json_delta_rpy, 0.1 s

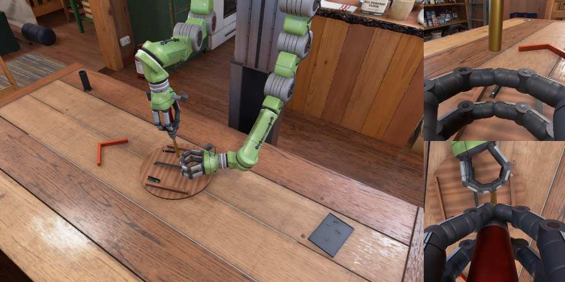R 528 -17 1046, -2 14 -99, 97 25 1, 0, tips 20 -5 145, 18 6 145, -18 8 145, -18 -11 146. L 524 2 861, 57 -81 -11, -82 -57 -4, 0, tips 19 5 130, 18 -5 130, -18 -5 131, -18 6 131. Base. Camera 1109 549 1710, -61 -41 -68, -56 83 0

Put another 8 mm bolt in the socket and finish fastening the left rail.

{"right": {"position": {"x": 0.0, "y": -1.1, "z": 0.0}}, "left": {"position": {"x": 0.0, "y": -0.9, "z": 0.0}}}
